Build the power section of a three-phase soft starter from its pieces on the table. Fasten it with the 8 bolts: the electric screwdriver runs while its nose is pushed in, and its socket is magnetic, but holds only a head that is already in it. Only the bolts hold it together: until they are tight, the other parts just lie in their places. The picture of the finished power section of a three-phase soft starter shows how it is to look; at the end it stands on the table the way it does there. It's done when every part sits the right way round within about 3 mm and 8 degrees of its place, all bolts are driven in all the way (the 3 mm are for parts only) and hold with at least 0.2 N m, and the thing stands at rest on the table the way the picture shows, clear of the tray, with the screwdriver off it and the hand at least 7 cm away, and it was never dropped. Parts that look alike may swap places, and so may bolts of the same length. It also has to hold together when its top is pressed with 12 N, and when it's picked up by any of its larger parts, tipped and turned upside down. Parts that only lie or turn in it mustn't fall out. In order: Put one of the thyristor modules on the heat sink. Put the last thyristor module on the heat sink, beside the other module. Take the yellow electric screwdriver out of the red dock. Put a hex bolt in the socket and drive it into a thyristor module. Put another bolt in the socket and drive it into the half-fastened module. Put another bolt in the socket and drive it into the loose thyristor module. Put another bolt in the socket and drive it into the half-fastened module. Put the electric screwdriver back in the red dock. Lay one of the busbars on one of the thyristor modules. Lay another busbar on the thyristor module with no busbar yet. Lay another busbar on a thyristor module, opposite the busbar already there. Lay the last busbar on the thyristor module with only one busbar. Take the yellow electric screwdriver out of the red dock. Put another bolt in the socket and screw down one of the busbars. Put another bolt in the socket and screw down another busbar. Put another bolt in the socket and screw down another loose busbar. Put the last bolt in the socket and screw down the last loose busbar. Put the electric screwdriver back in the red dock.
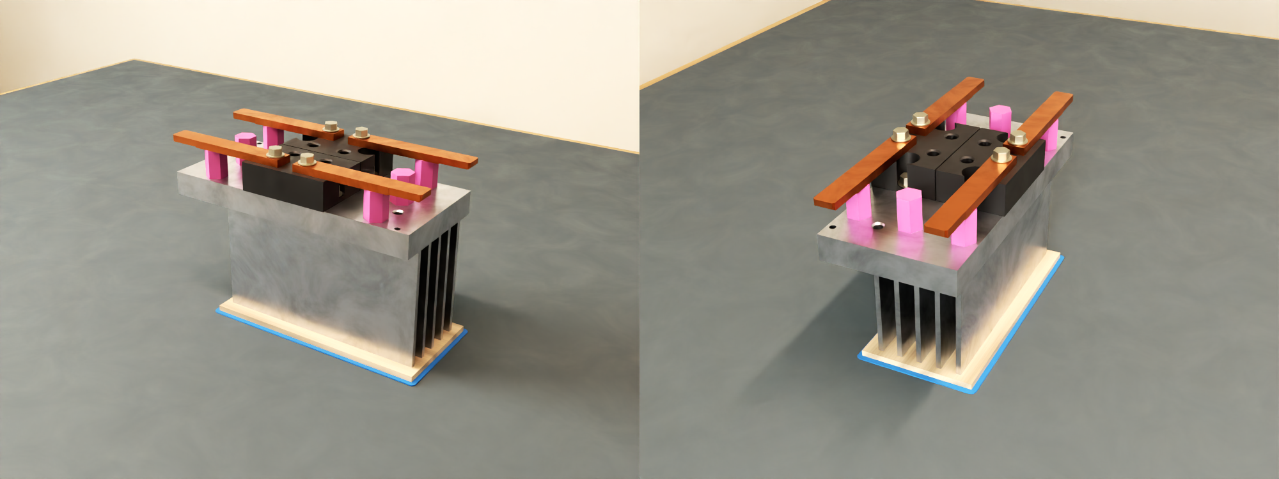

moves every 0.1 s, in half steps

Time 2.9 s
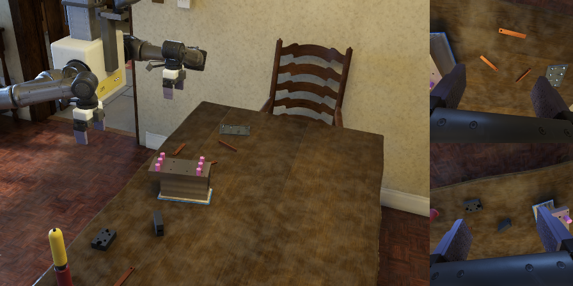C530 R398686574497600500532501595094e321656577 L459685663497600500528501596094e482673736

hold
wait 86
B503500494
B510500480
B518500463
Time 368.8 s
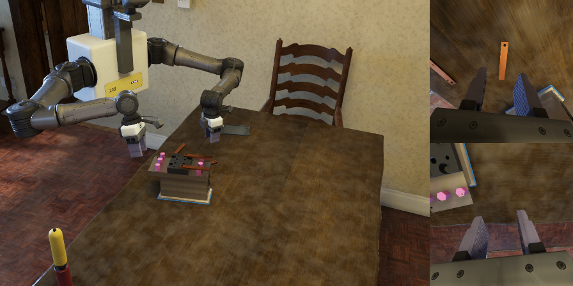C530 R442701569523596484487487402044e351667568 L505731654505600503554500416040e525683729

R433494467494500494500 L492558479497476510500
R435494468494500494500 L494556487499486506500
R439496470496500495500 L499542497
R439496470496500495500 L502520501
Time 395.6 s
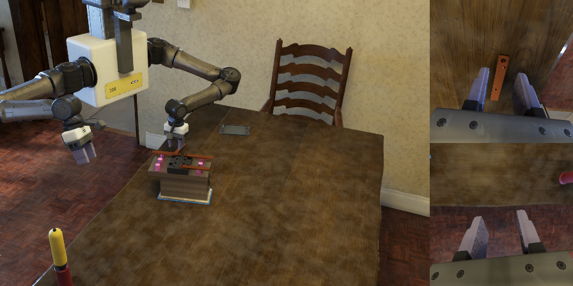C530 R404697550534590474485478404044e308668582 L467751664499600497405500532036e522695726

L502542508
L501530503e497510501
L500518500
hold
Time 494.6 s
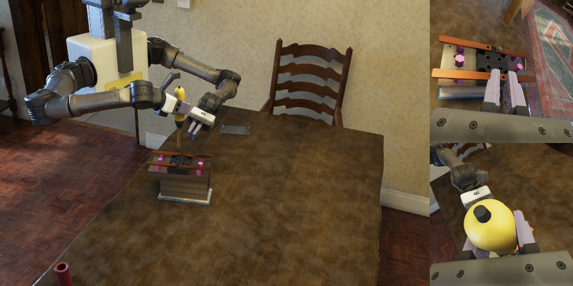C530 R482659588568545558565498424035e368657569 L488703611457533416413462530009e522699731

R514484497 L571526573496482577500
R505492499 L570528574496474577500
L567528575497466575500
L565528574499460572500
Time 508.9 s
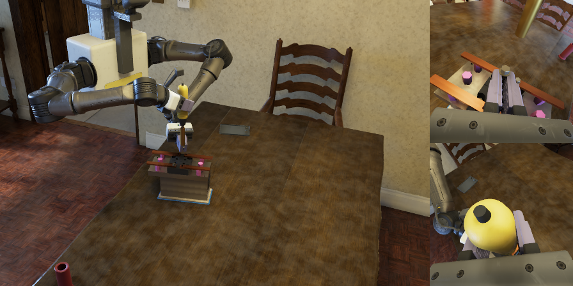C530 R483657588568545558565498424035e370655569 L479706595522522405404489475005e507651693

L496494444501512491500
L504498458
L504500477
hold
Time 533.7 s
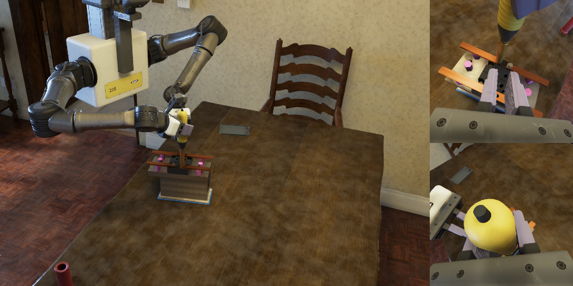C530 R483680588568544558565499424035e368667568 L476699602516546413402494479015e500628697

R500482500
R500470500
R500456500
R500456500
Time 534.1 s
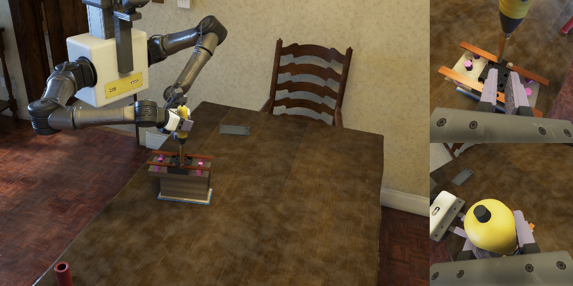C530 R483676588568545558565498424035e368664568 L476699602516546413402494479015e500628697

R500470500
hold
hold
R500498500
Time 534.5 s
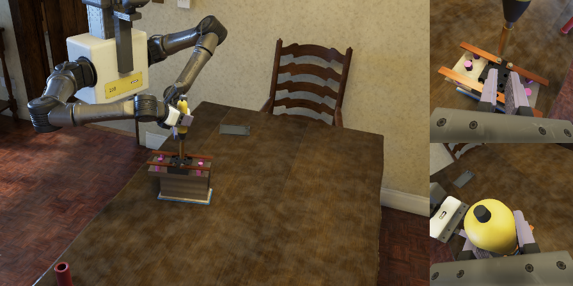C530 R483672588568545558565498424035e368663568 L476699602516546413402494479015e500628697

Re502492501
hold
hold
hold
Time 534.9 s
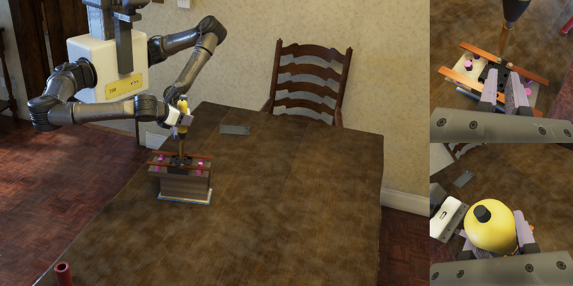C530 R483671588568545558565498424035e368662568 L476699602516546413402494479015e500628697

hold
hold
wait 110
R501500498
R501510498
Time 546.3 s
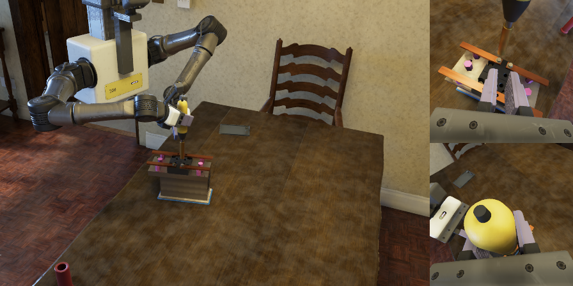C530 R483672588568544558565498424035e368662568 L476699602516546413402494479015e500628697

R500520500
R500524500
R500522500
R499518497
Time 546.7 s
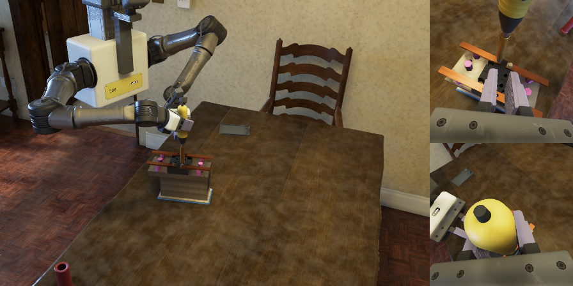C530 R483677588568544558565498424035e368664568 L476699602516546413402494479015e500628697

R499514497
R499510497
R500508500
R500508500
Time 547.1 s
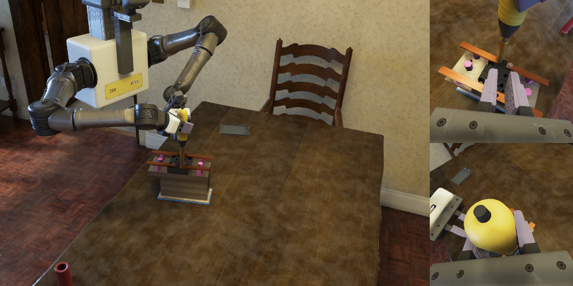C530 R483679588568545558565498424035e368666568 L476699602516546413402494479015e500628697

R500506500
R500504500
R500506500
hold
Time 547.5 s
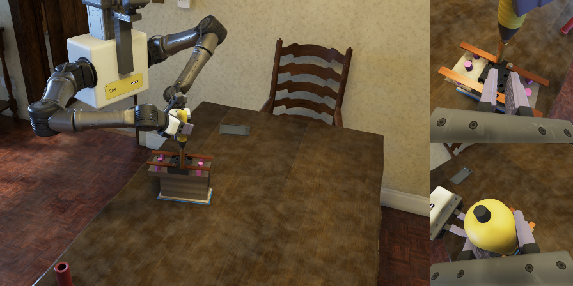C530 R483680588568544558565498424035e368666568 L476699602516546413402494479015e500628697

R500508500
R500508500
R500510500
R500510500
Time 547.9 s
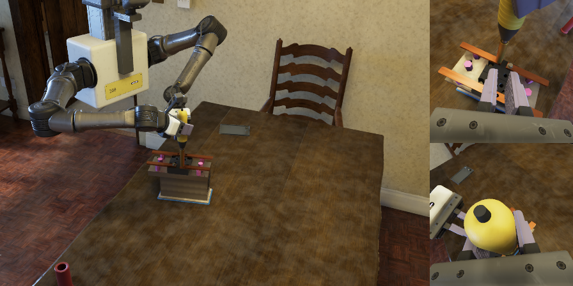C530 R483680588568544559566498425035e368667568 L476699602516546413402494479015e500628697

R500512500
R500510500
hold
hold
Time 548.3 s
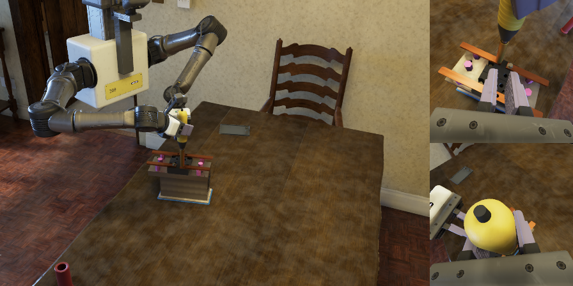C530 R483681588568544558565498424035e368667568 L476699602516546413402494479015e500628697

hold
hold
hold
hold
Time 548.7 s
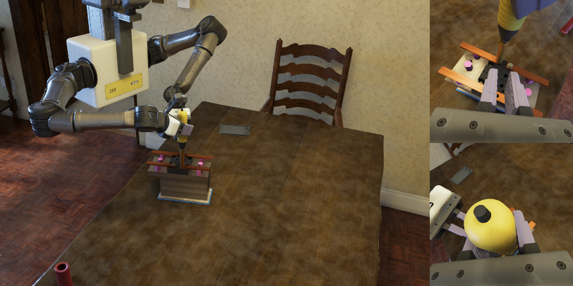C530 R483681588568544558565499424035e368667568 L476699602516546413402494479015e500628697

hold
R500504500
R500494500
R500482500
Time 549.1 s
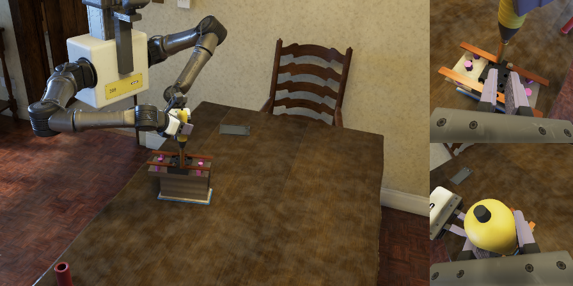C530 R483680588568544558565498424035e368666568 L476699602516546413402494479015e500628697

R500470500
R500456500
R500456500
R500470500
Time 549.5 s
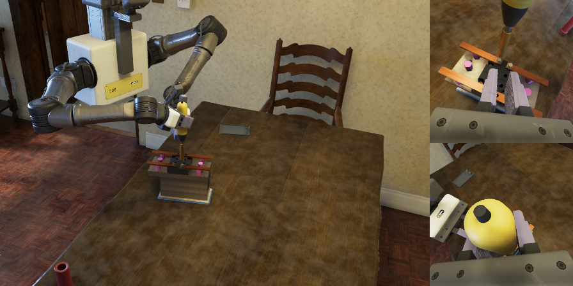C530 R483673588568545558565498424035e368663568 L476698602516546413402494479015e500628697

R500484500
hold
hold
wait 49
L500500500500496507500
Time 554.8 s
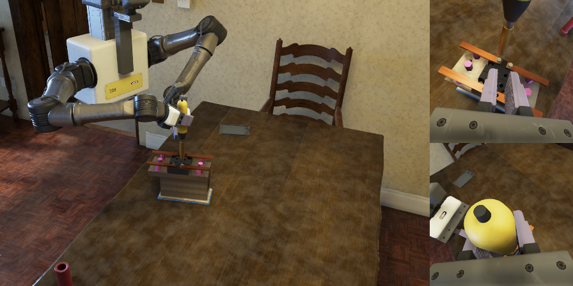C530 R483671588568544558565498424035e368663568 L476699602516546413402494479015e500628697

L502502501500492516500
L503504502500486528500
L502506504499482537500
L502506504496476549500
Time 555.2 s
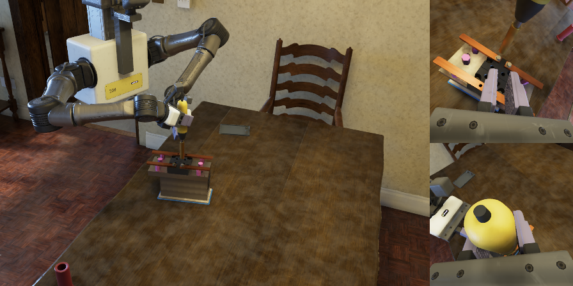C530 R483671588568544558565498424035e368663568 L477700603515549414407477470015e503632699

L505508508497470559500
L507508509498466566500
L505508508498464569500
L505510508498464569500
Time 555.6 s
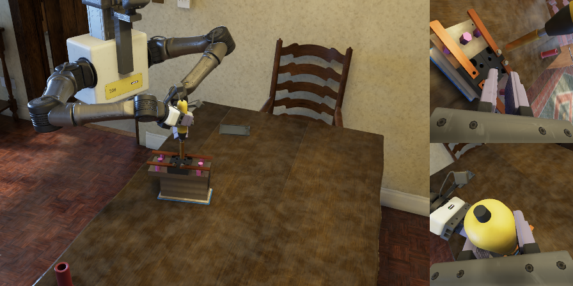C530 R483671588568544558565498424035e368663568 L478703605512554416436440452015e511642704

L505508508499464567500
L505506508499462567500e527552521
L506506506499462567500
L506506506499462567500
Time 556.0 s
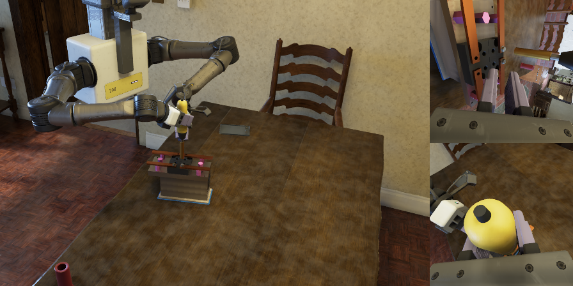C530 R483671588568544558565498424035e368662568 L478706608507558419485420442015e517653708

L507508509501462568500
L507504509501462568500
L508504507502460567500
L508504507502460567500
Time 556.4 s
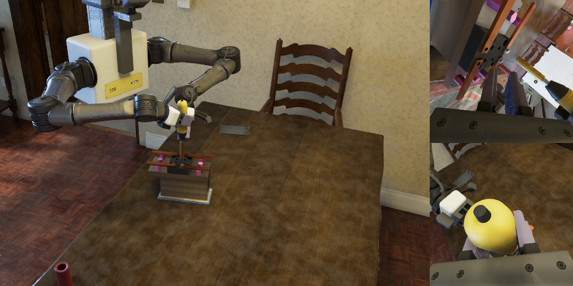C530 R483671588568544558565498424035e368662568 L478709610500561421540427444015e521666713

L509504508502462567500e510548522
Re502494501 L511502509503462565500
L509500508503462565500
L508500507504464560500
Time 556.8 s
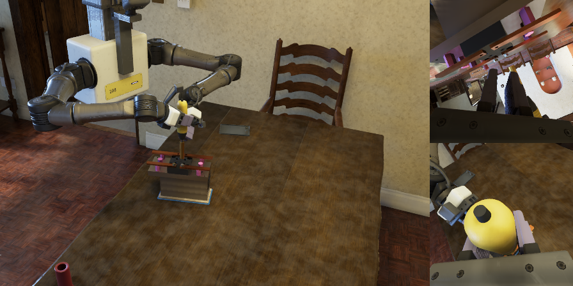C530 R483671588568544558565498424035e368662568 L478709612494561421582458461015e523676717

L509504505504470551500
L507504500503476541500
L502502492502482532500
L497506477502488520500
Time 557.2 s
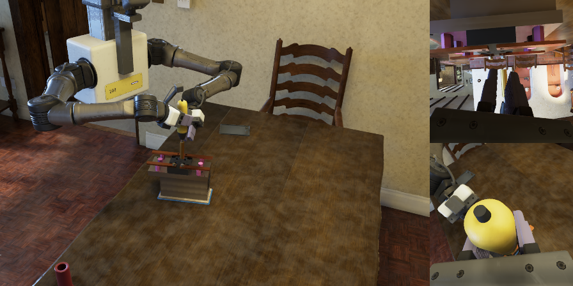C530 R483671588568544558565498424035e368662568 L478710612489560421596487477015e522683719

L496508467501494510500
L497510463
L496508467
L498506480
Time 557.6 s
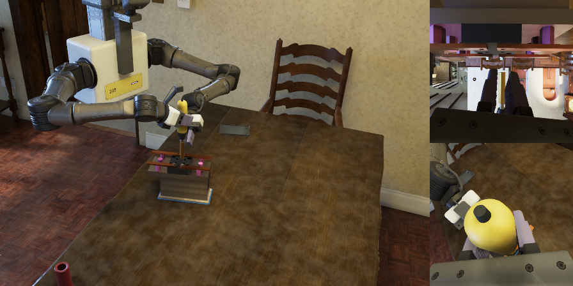C530 R483671588568545558565498424035e368662568 L477712606488560421597492479015e520685714

hold
hold
hold
hold
hold
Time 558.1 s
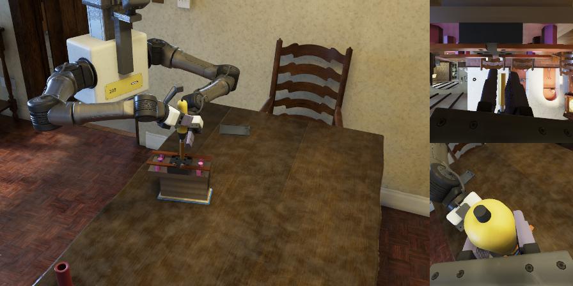C530 R483671588568544558565498424035e368662568 L476712605488560421597491479015e520685713

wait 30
L497500493499500497500
L490500485498502492500
L485502479496502488500
L484502476496502488500
